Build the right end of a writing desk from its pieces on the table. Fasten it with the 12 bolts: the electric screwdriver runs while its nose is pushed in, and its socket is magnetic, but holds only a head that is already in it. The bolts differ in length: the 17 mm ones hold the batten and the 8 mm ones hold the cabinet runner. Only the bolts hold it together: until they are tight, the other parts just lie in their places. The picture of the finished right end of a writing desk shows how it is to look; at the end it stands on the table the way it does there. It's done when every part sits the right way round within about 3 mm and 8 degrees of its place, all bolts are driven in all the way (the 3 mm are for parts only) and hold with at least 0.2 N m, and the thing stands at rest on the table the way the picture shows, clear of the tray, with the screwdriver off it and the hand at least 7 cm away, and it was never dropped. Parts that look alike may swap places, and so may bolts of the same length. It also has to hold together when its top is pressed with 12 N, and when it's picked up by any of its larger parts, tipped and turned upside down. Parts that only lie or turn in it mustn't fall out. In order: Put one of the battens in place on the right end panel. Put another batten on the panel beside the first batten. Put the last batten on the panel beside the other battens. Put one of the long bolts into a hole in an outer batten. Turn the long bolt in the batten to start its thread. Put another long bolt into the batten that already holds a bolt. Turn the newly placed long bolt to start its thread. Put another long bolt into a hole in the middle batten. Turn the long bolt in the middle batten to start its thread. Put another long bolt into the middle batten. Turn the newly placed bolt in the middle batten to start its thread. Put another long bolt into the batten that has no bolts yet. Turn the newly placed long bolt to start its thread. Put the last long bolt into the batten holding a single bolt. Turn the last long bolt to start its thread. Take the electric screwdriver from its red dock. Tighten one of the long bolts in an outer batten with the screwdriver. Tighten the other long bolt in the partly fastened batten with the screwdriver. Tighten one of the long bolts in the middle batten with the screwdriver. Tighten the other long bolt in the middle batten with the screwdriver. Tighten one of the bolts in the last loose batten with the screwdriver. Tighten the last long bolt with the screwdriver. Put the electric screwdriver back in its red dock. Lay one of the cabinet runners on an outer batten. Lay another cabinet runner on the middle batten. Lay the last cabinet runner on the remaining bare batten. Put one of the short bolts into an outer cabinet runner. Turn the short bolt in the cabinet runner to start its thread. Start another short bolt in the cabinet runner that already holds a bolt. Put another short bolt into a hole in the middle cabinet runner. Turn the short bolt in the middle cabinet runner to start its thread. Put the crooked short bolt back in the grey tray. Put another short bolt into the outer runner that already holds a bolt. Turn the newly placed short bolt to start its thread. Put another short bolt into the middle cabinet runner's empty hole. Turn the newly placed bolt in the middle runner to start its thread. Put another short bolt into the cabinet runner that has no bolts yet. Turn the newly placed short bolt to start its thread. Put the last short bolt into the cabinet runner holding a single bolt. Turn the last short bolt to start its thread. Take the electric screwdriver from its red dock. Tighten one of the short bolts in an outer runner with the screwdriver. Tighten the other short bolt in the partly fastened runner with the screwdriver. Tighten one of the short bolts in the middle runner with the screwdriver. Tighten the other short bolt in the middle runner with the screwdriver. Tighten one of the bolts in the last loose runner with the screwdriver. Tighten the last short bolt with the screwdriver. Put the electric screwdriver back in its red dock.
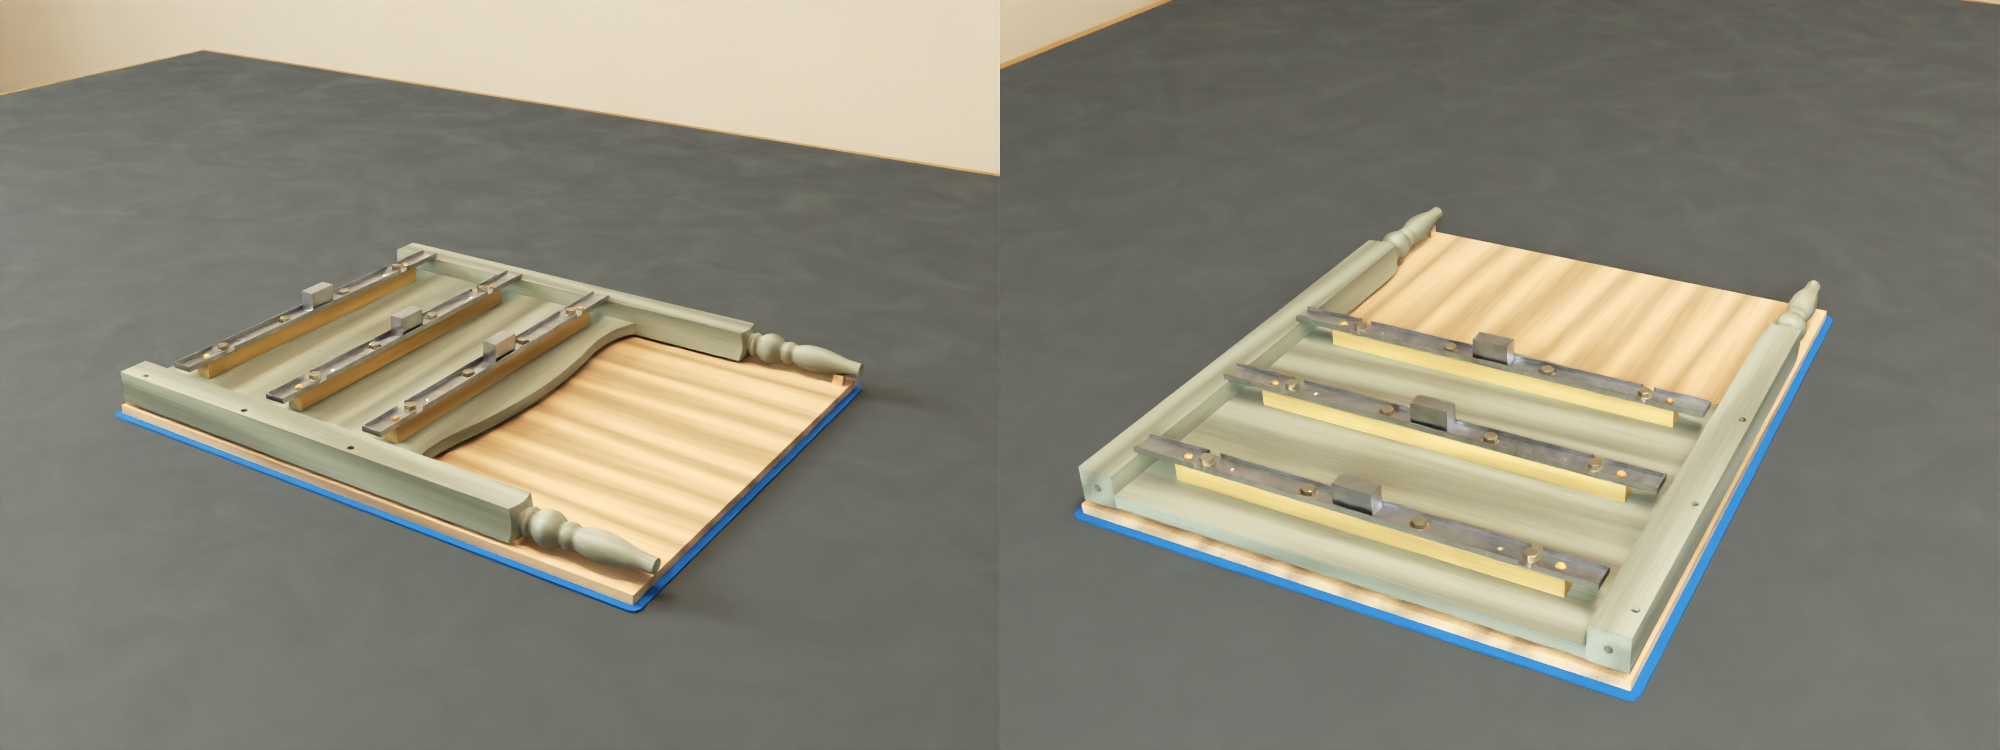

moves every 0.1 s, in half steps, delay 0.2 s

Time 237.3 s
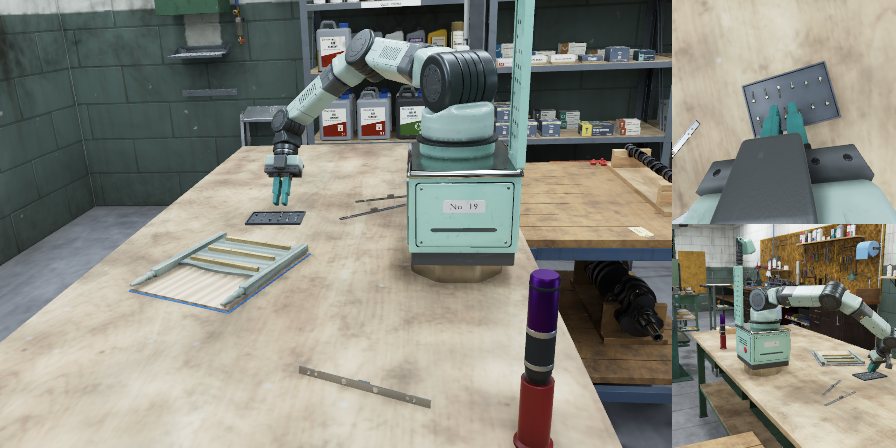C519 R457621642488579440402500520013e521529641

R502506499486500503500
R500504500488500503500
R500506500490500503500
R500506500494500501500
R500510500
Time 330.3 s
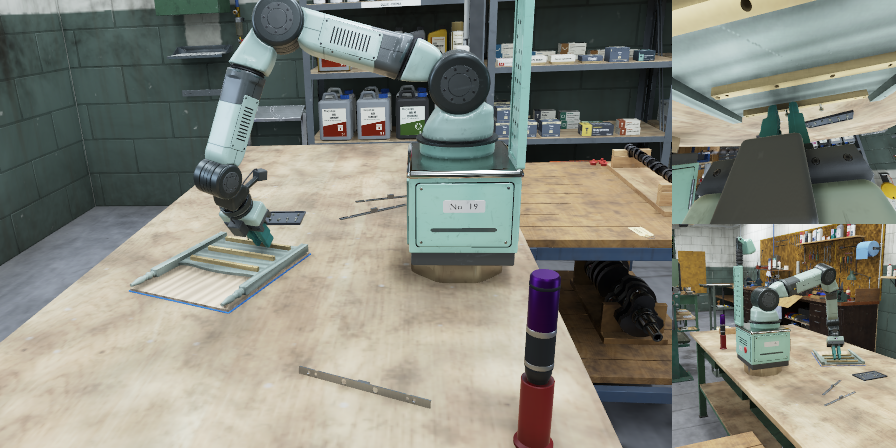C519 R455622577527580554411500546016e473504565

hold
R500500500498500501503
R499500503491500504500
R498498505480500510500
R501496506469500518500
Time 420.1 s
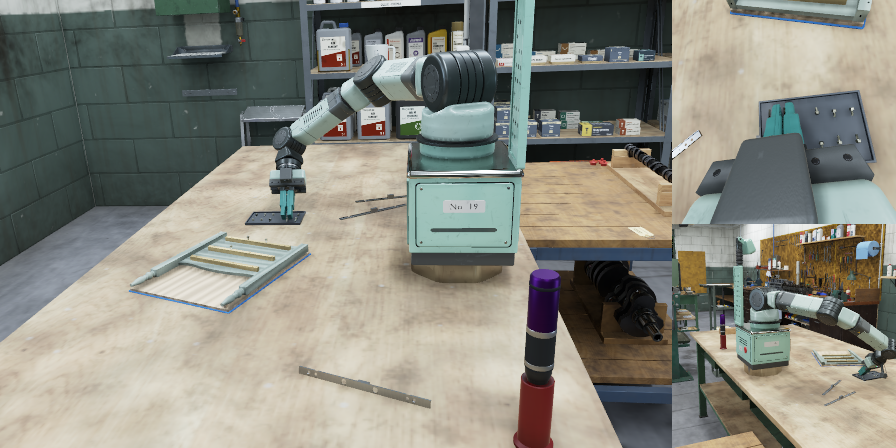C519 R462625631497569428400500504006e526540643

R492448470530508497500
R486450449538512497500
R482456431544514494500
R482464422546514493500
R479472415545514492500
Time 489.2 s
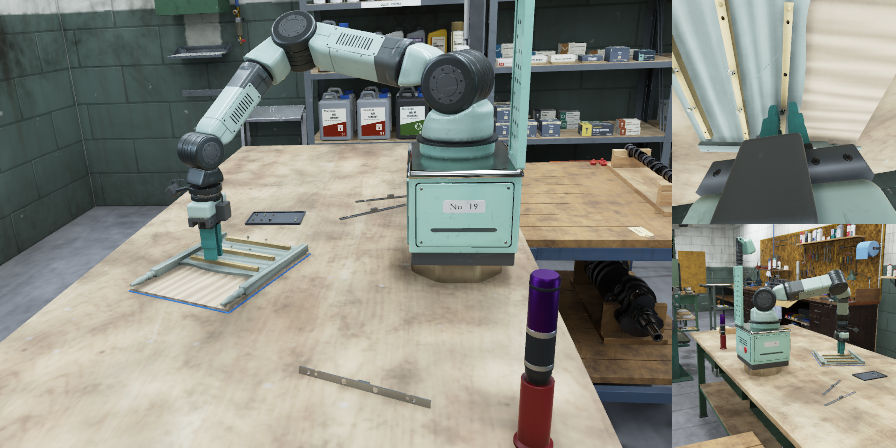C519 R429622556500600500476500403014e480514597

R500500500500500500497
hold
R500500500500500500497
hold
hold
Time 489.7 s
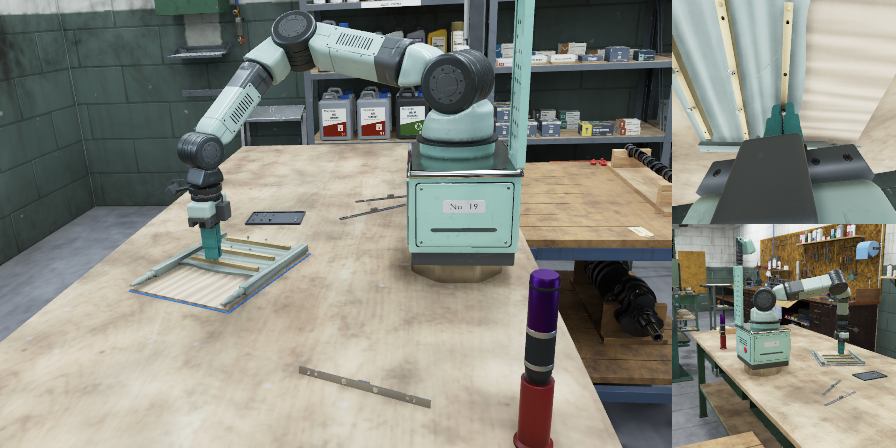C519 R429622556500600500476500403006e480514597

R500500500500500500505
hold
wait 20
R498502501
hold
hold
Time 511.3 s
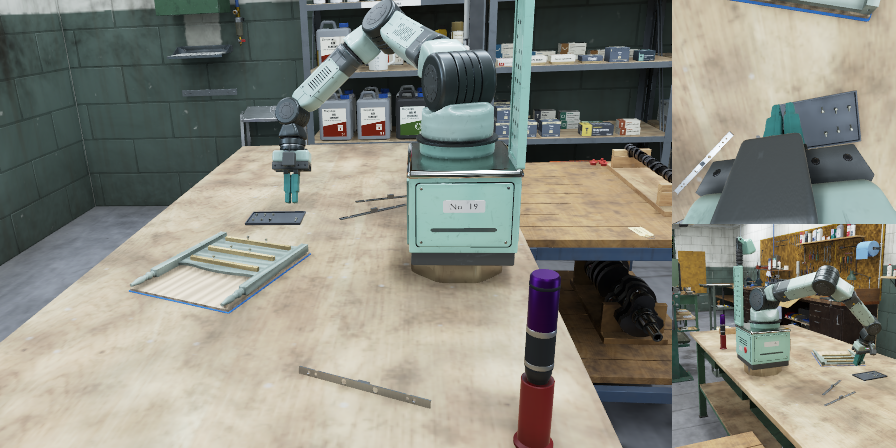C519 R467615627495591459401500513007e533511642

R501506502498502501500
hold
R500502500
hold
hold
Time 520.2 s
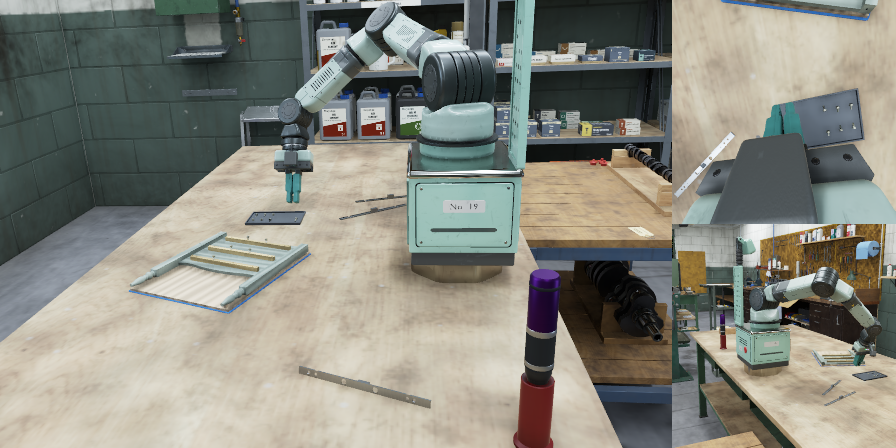C519 R467616627494590457401500514007e534512643

hold
R500502500
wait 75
R500498500
R500490500
R500478500499500498504
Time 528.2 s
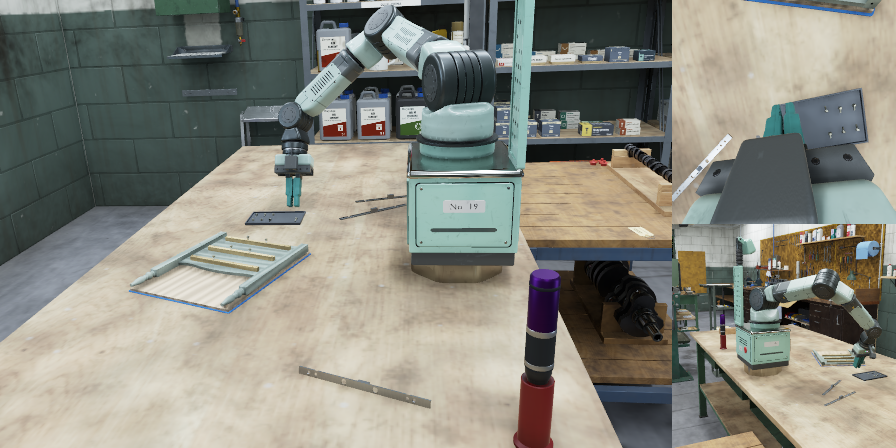C519 R467617627494590457401500514007e534513643

R503472505
R503474510
R505494511
R503514510
R500522504
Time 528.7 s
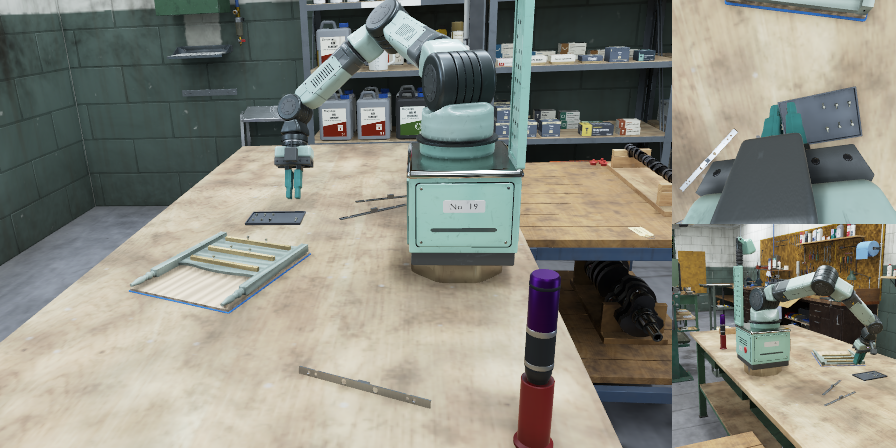C519 R468612629495590456401501514011e535510642

R498518501
R500514500
R500512500
hold
hold
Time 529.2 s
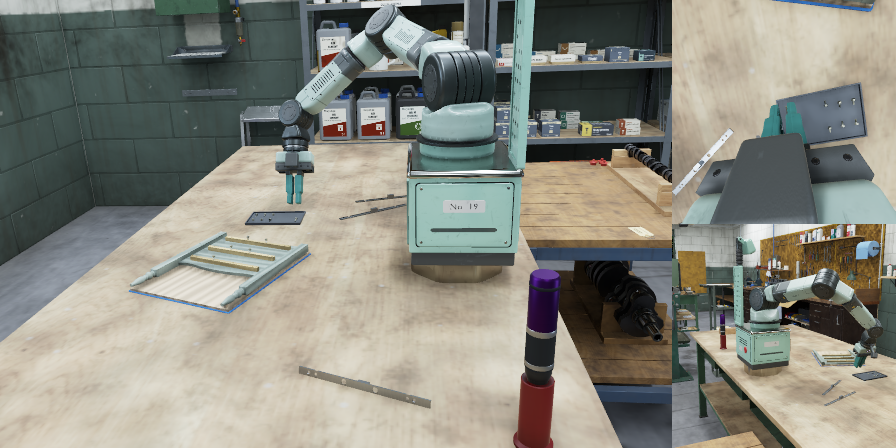C519 R468617630495590456401501514011e534513643

R500500500
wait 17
R500508500
R500516500
R500522500
R498524501501502502500
R498524501
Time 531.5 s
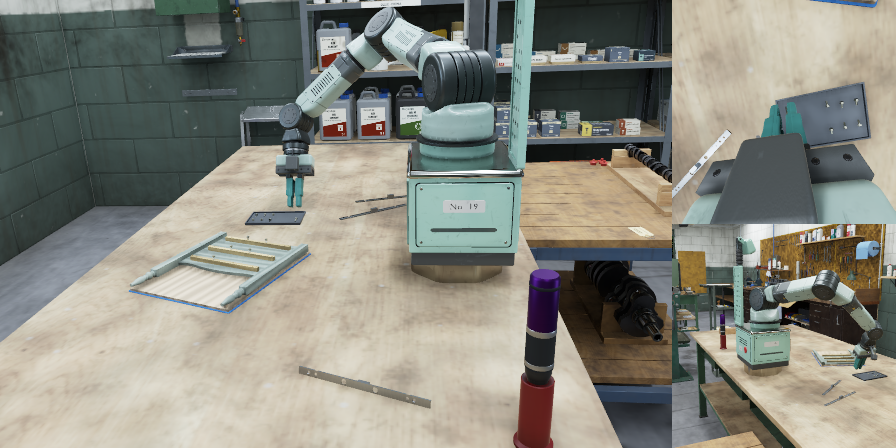C519 R468620630495590456401501514011e533515643

R500520500500502500500e502518504
R500514500
R501510502
R498510501
R498508501
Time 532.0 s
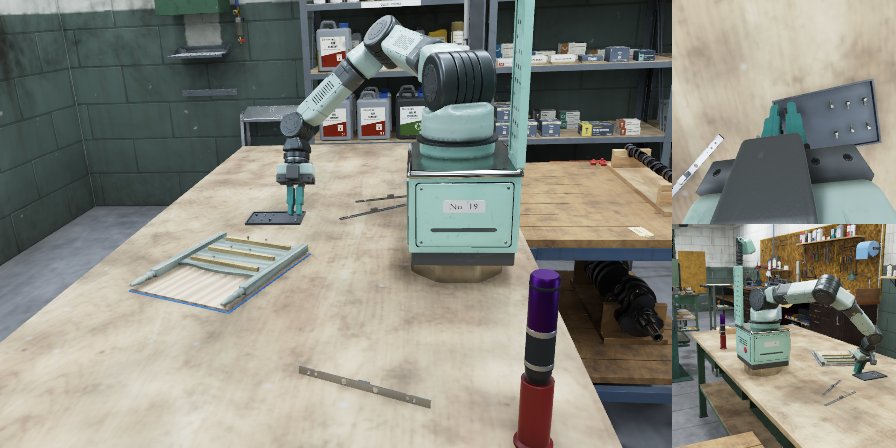C519 R468624630494590456401500515011e533519644

R498506501
R498502501
R497500499
R496500500
R495500503
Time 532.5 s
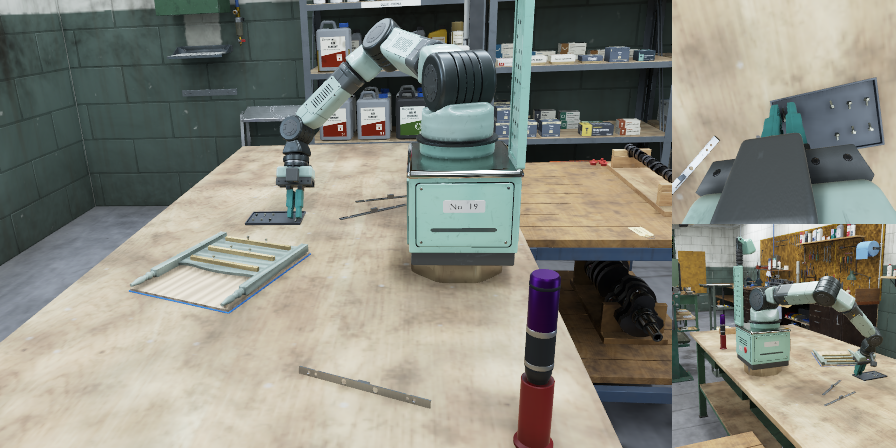C519 R467626630494590456401500515011e532520644

R494500501
hold
hold
hold
hold
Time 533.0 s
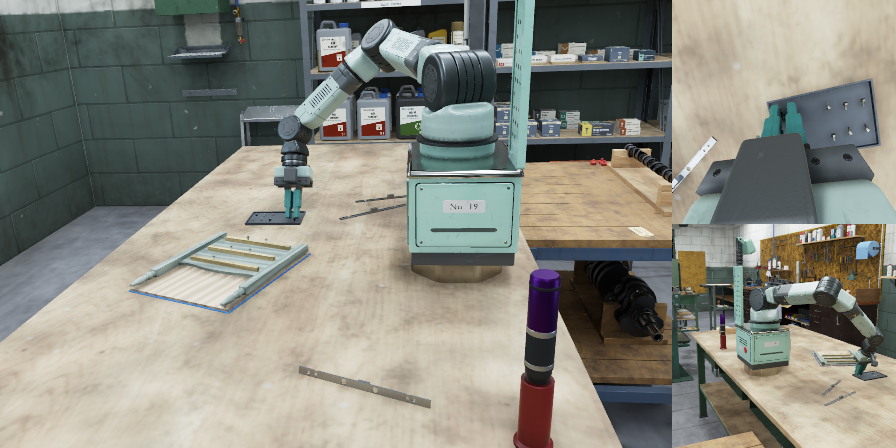C519 R466626630494590456401500515011e531521644

hold
R498500501
hold
R500500500
hold
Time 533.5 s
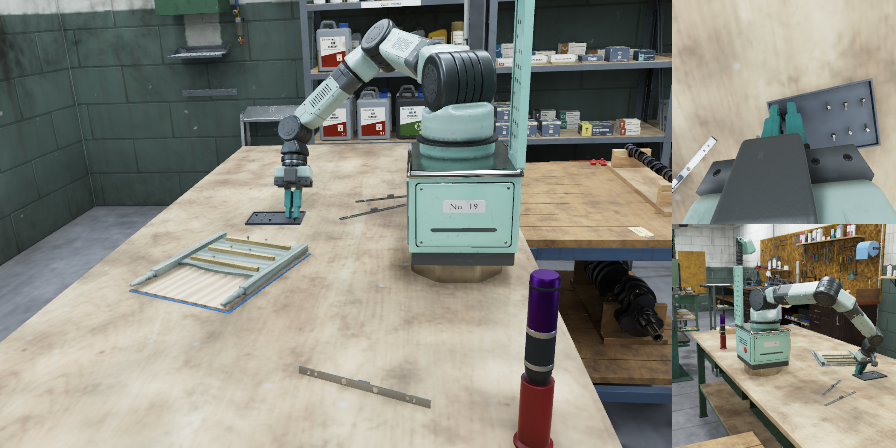C519 R466626630494590456401500515011e531521644

hold
R500498500500500500503
R500490500500498500503
R500484500500494500497
R501480497500488500500
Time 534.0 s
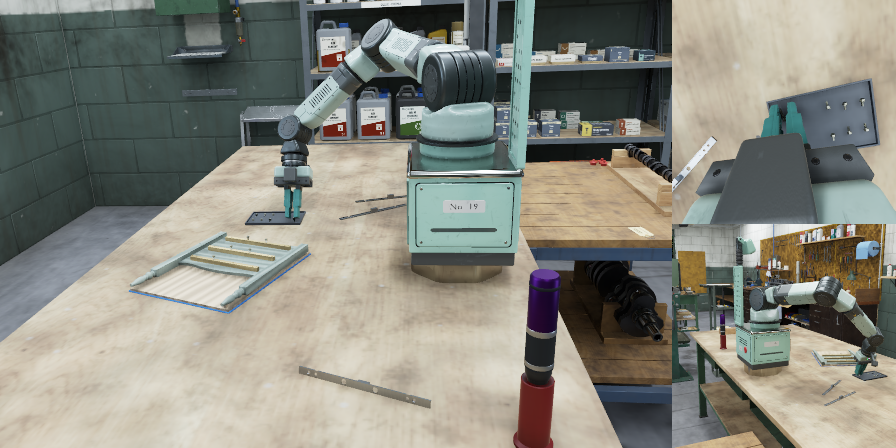C519 R466625630494590456401500514014e531520644

R502478495500486500500
R502478495500488500500
R502480495500492500500
R501484493
R501486493
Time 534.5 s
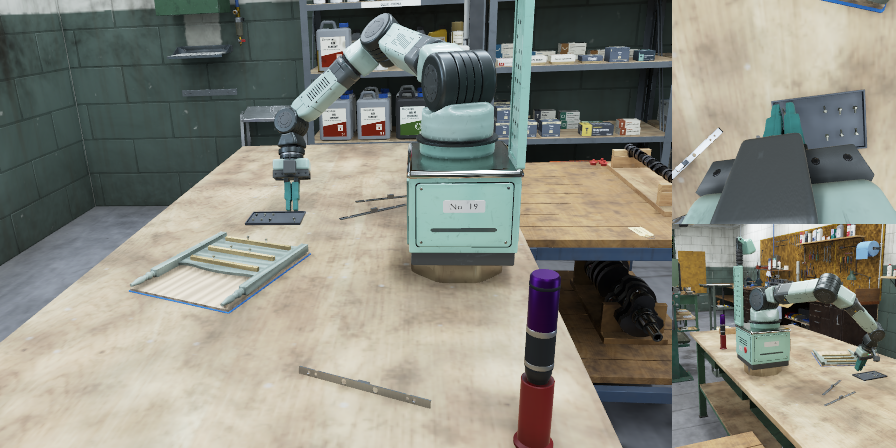C519 R467620629498590456400500505007e531517643

R502490495
R501492497
R501496497
hold
hold
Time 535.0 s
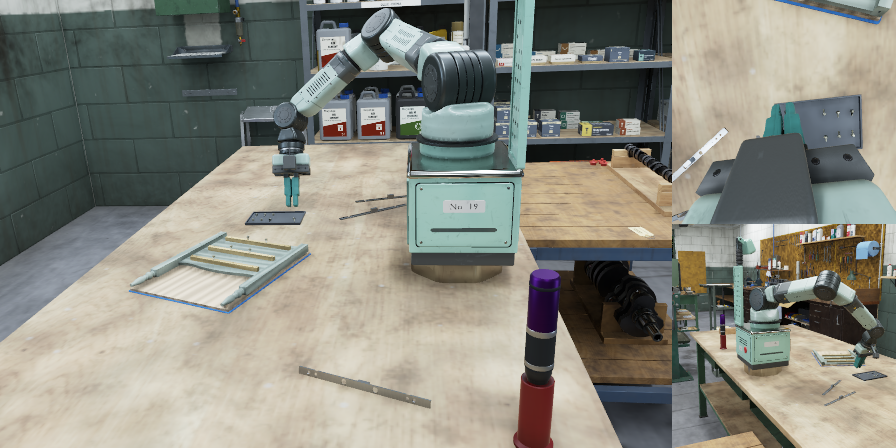C519 R467617628498590456400500504007e532514643

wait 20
R499504503497498499500
R499508507496496500500
R498512510491494500500
R500512509484492499500
R501512506479490499500
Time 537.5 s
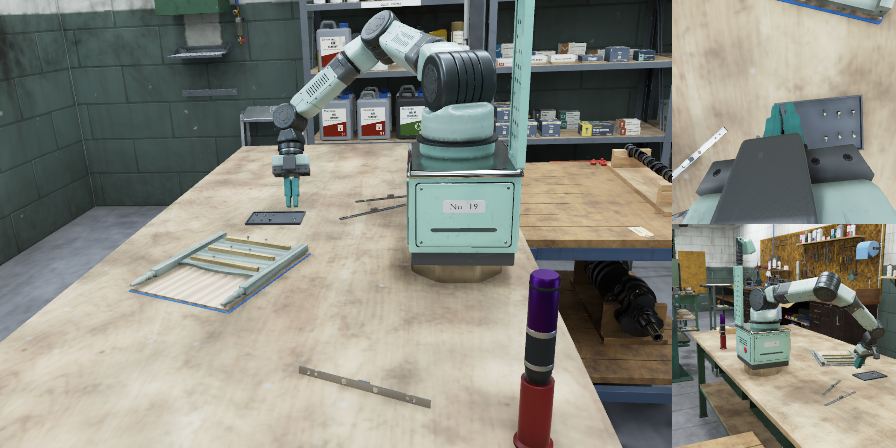C519 R467618629499589454400501503007e531518643

R502510504478488500503
R501508502478486500500
R501506502478488500500
R500506500481490498500
R502506499484492499500
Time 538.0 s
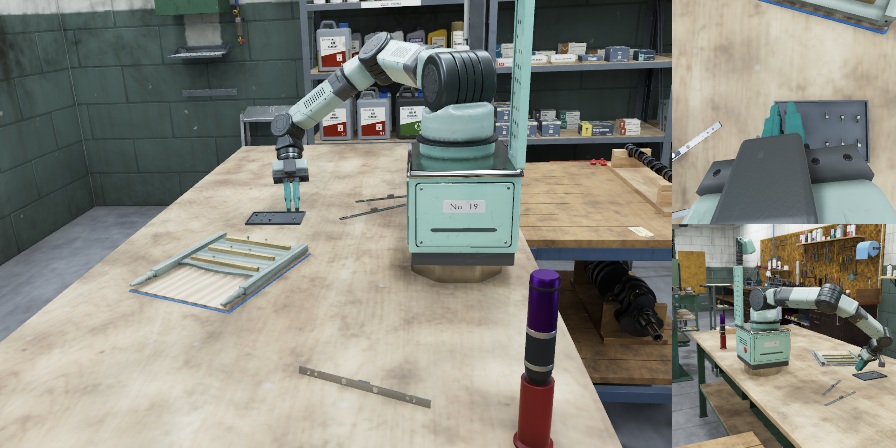C519 R467621630506577436400501491010e528532643

R502506499488494499500
R503506501491496500500
R500506500
R498508501497498499500
R499510503
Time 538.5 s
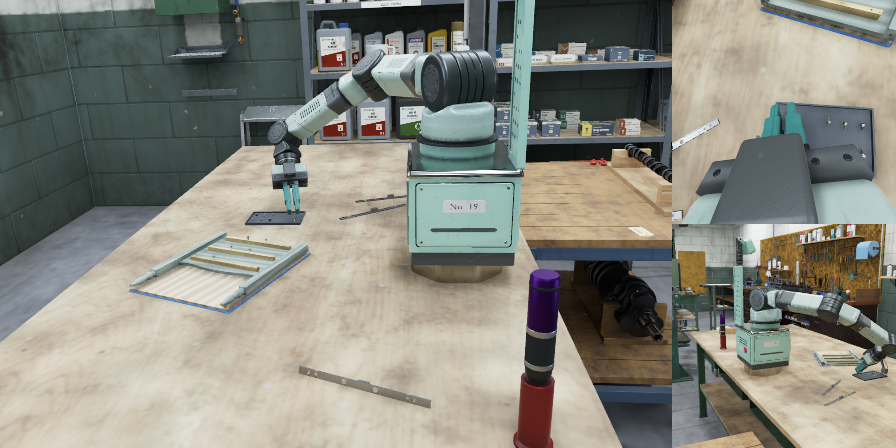C519 R467622630510570429401500486010e525540642

R498508501
R500506500
hold
hold
hold
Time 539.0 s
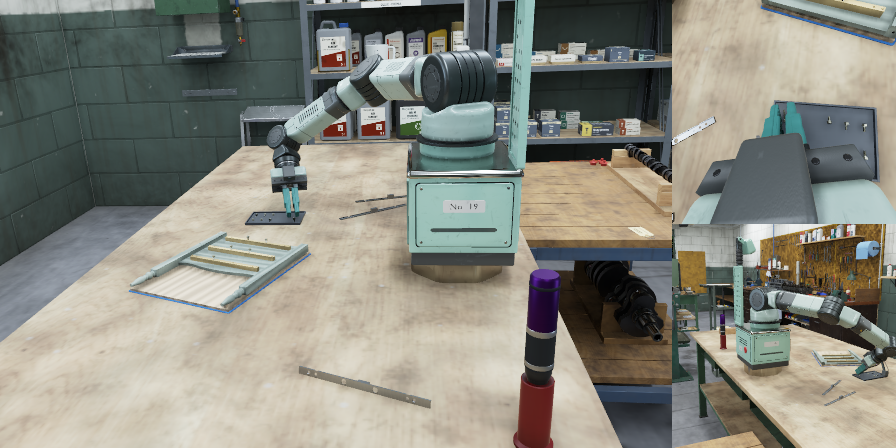C519 R467624630511570429401501485010e523542641

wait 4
R500502500
R501504502
R503504501
R503504501
R500506500
R500506500
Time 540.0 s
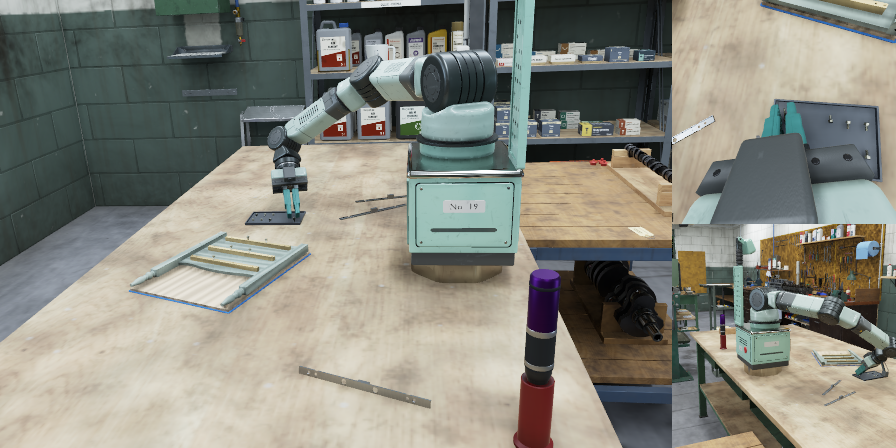C519 R467625630511570429401501485010e524542641

R500504500
R500504500
R500504500
R500500500
hold
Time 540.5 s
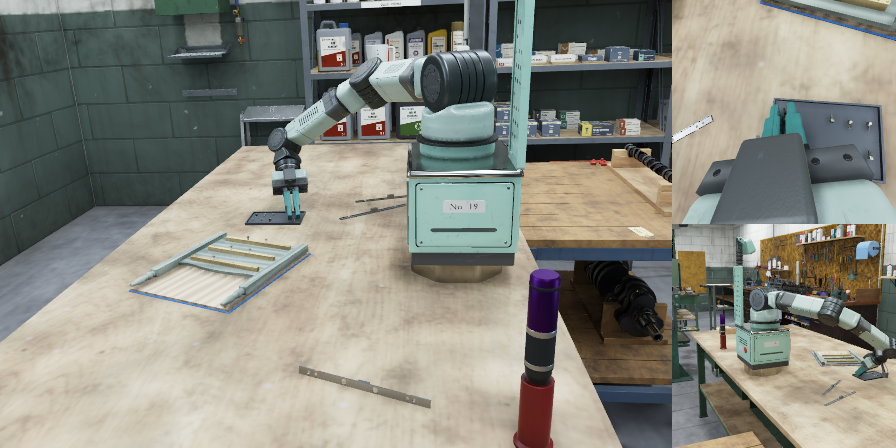C519 R467626631511570429401501485010e523543641

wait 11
R500500500500500500497
hold
R500500500500500500497
R500500500500500500497
hold
hold
hold
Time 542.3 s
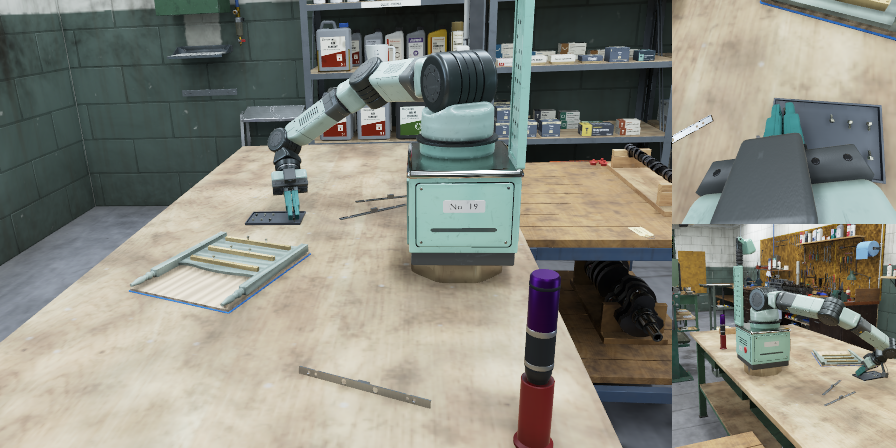C519 R467626631511570429401501485007e523543641

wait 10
R500492500
R500480500
R498466496507504501500
R495456489514506502500
R488454470524510504500
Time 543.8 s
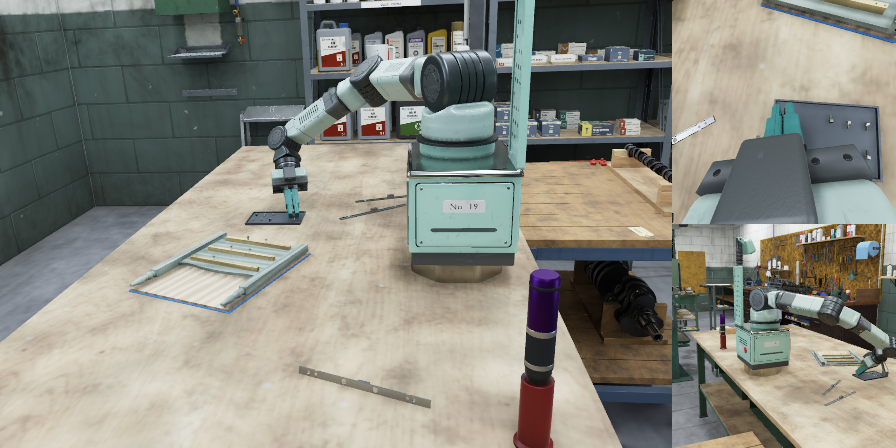C519 R467623630511570429401501486006e525538642

R482456449532514502500
R477460431537516502500
R473468422538516501500
R470476416538516500500
R467480414538516500500
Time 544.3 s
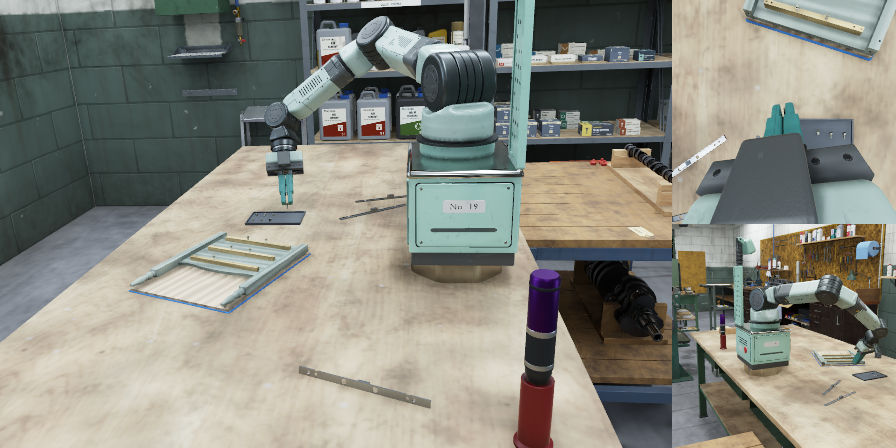C519 R463612618502587450400500497006e527510639

R470486415537516498500
R472490416536516496500
R470494415538516495500
R469496417535516494500
R467498414535516494500e414466351
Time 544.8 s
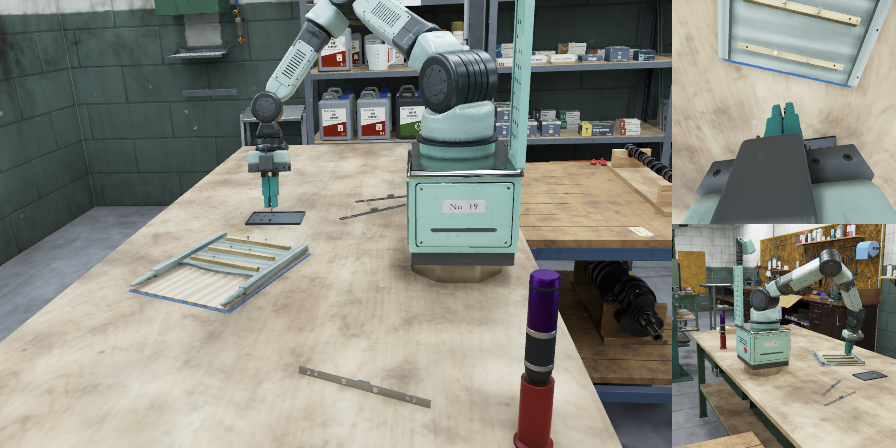C519 R455608593499599487401501514006e504485612

R469502417536516491500
R470504415538516491500
R471506418535516490500
R473510417534516488500
R474514424534514488500
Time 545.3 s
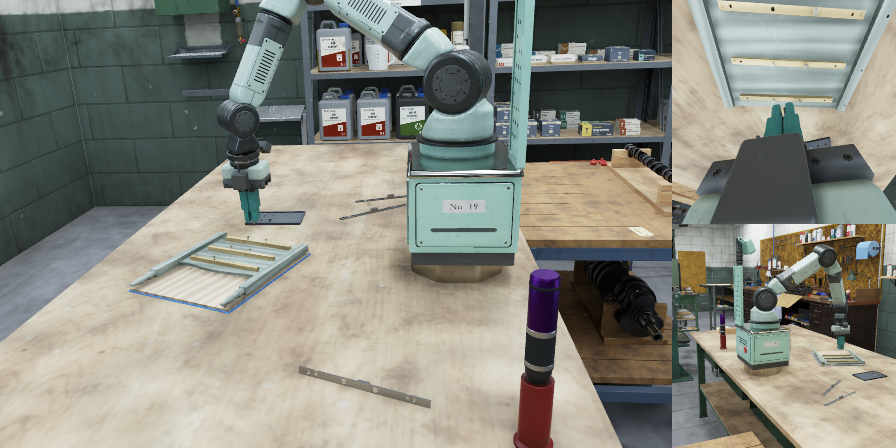C519 R447608570506598519404500528006e485482573

R476516432531512490500
R477518438528512489500
R481520451524512490500
R486522462521510492500
R490520474516508492500
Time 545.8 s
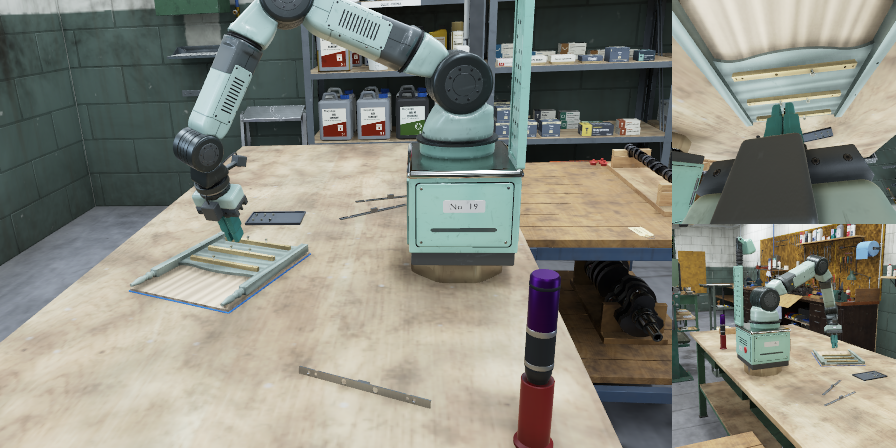C519 R441613553519588544408500540006e476497549

R494518483513506494500
R497516488511504495500
R498514492509502496500
R500512496505502497500
R500510500504502498500
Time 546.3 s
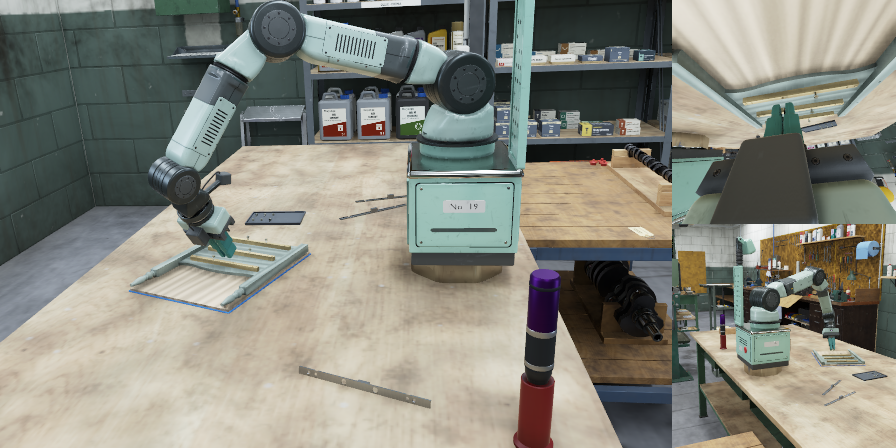C519 R439617548526581552411500545006e473509540

hold
hold
hold
hold
hold
hold
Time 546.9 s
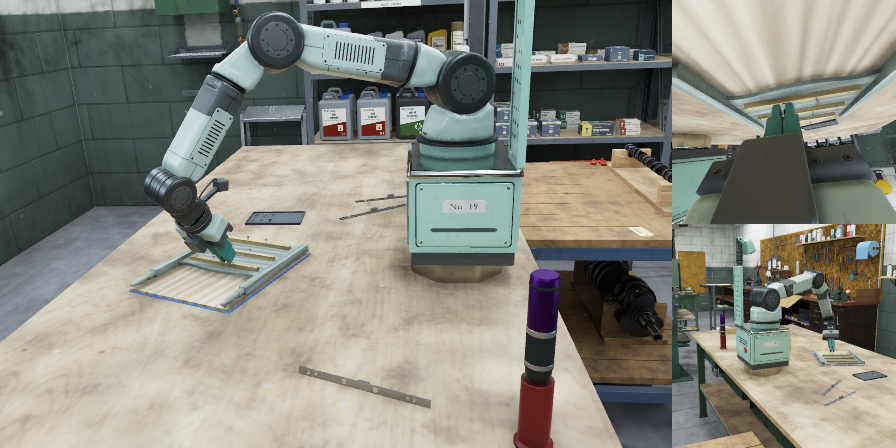C519 R439619548528580554411500546006e472511540

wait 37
R501502502
R502504504
R502506504
R504506503
hold
R501502502
hold
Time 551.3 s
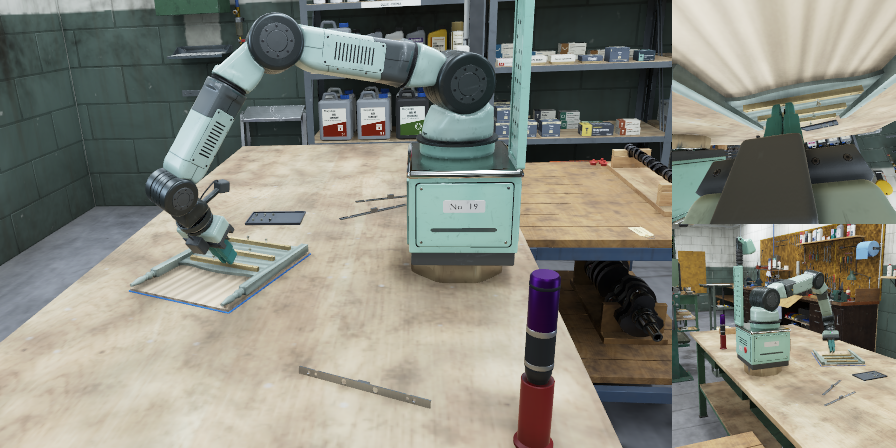C519 R440620549528580554411500546006e472512540

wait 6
R499502498
R499504498
R499504498
R500504500
R500504500
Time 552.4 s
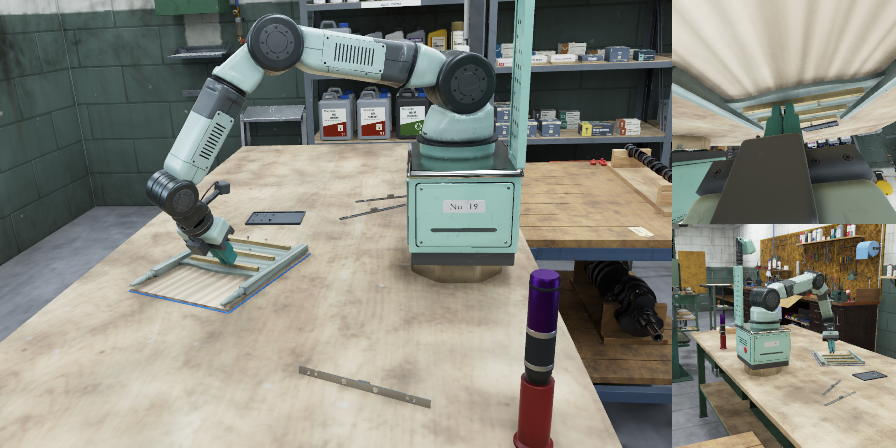C519 R439620549528580554411500546006e472513540

R500504500
R500504500
R500506500
R500506500
R500504500
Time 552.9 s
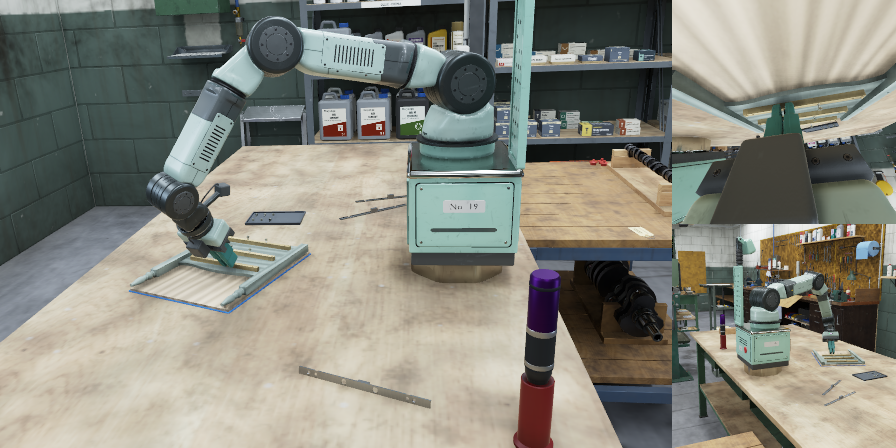C519 R439622549528580554411500546006e472513540

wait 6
R500500500500500500510
hold
hold
hold
hold
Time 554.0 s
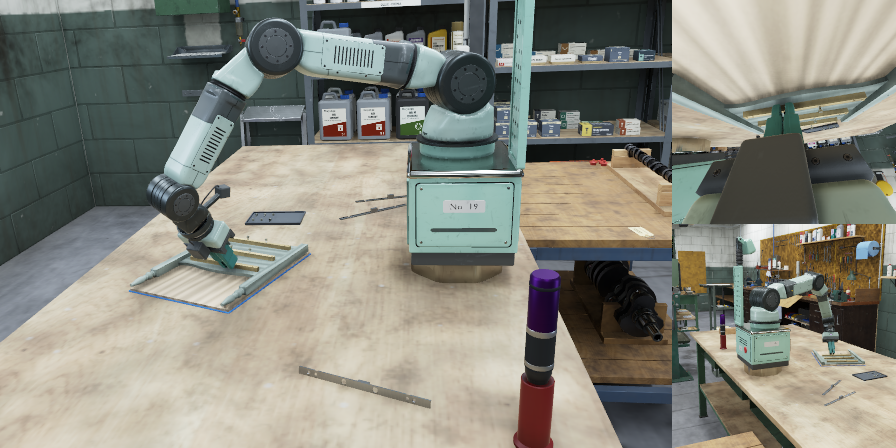C519 R439622549528580554411500546016e472514540

hold
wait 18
R500498500498500501503
R501498502491500504500
R502498504480500510500
R503496505469500518500
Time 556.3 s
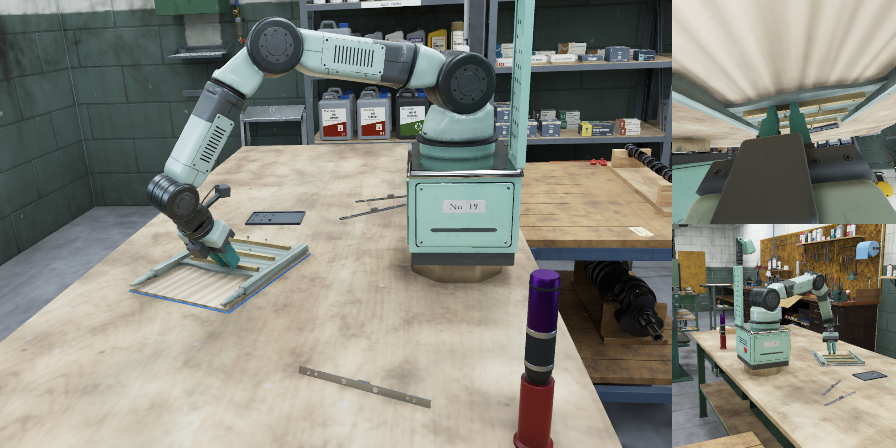C519 R439622549527581552411500546019e472512541

R502494504458500523500
R501496502452500525500e520436592
R502498504451498524500
R502498504456486519500
R501498502465470515500
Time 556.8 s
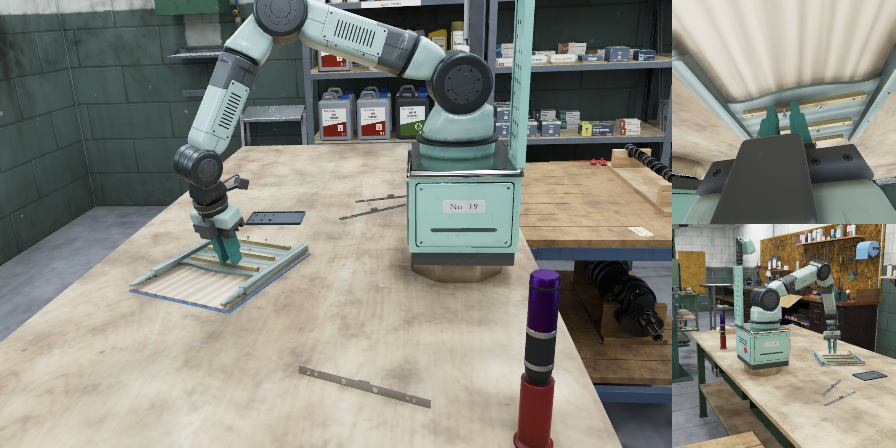C519 R440621550509598517411500545019e476496561

R501500502479452508500
R501500502490436503500
R501502502496424500500
R501500502500420500500
R500500500500420500500
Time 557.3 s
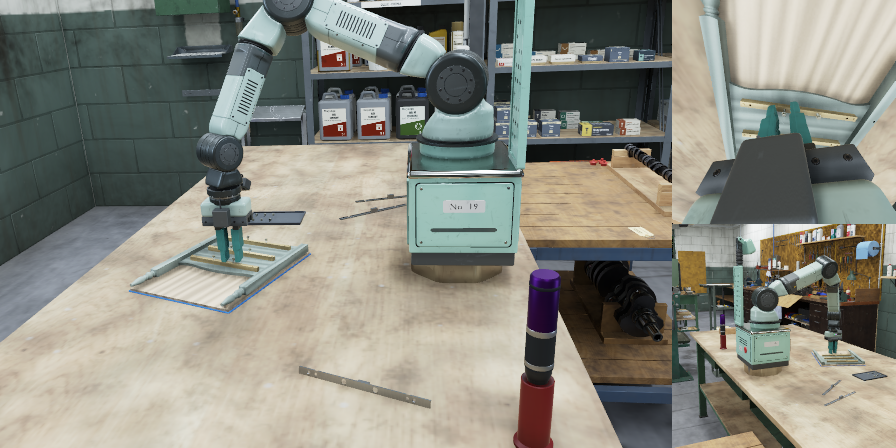C519 R440621550500600500400500498019e479495577

R500502500500422500500
R500502500500424500500
R500502500500430500500
R500502500500446500500
R500502500500464500500
